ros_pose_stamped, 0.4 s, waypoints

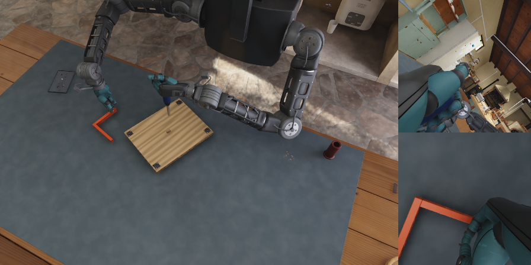R 426 -441 51, 29 72 -63, -40 -51 -76, 0, tips 18 39 106, 20 52 108, 7 44 67, -10 41 60. L 348 -220 340, -47 -88 5, -88 47 -5, 0, tips 54 -100 78, 22 -39 75, 5 -39 76, -11 -36 74. Base. Camera 1002 276 1172, -49 -24 -84, -44 90 0
right_pose: {position: {x: 0.4259, y: -0.4414, z: 0.0507}, orientation: {x: -0.868, y: 0.253, z: -0.042, w: 0.426}}
right_gripper: {position: 0.0000}
right_thumb: {thumb_x: 0.0176, thumb_y: 0.0390, thumb_z: 0.1061}
right_index: {index_x: 0.0197, index_y: 0.0515, index_z: 0.1078}
right_middle: {middle_x: 0.0068, middle_y: 0.0440, middle_z: 0.0670}
right_ring: {ring_x: -0.0096, ring_y: 0.0413, ring_z: 0.0598}
left_pose: {position: {x: 0.3483, y: -0.2196, z: 0.3404}, orientation: {x: 0.342, y: -0.600, z: 0.388, w: 0.610}}
left_gripper: {position: 0.0000}
left_thumb: {thumb_x: 0.0541, thumb_y: -0.0997, thumb_z: 0.0779}
left_index: {index_x: 0.0219, index_y: -0.0391, index_z: 0.0751}
left_middle: {middle_x: 0.0047, middle_y: -0.0388, middle_z: 0.0760}
left_ring: {ring_x: -0.0111, ring_y: -0.0363, ring_z: 0.0739}
base: {forward: 0.0000, left: 0.0000, turn_left: 0.000}

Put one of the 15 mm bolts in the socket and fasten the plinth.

right_pose: {position: {x: 0.4236, y: -0.3820, z: 0.0612}, orientation: {x: -0.798, y: 0.346, z: 0.037, w: 0.491}}
right_thumb: {thumb_x: 0.0172, thumb_y: 0.0409, thumb_z: 0.1048}
right_index: {index_x: 0.0194, index_y: 0.0492, index_z: 0.1063}
right_middle: {middle_x: 0.0066, middle_y: 0.0439, middle_z: 0.0677}
left_pose: {position: {x: 0.3486, y: -0.2196, z: 0.3408}, orientation: {x: 0.343, y: -0.602, z: 0.387, w: 0.608}}
left_thumb: {thumb_x: 0.0539, thumb_y: -0.0998, thumb_z: 0.0779}
left_index: {index_x: 0.0224, index_y: -0.0405, index_z: 0.0705}
left_middle: {middle_x: 0.0048, middle_y: -0.0415, middle_z: 0.0713}
left_ring: {ring_x: -0.0112, ring_y: -0.0374, ring_z: 0.0709}
base: {forward: 0.0001, left: 0.0000, turn_left: 0.000}
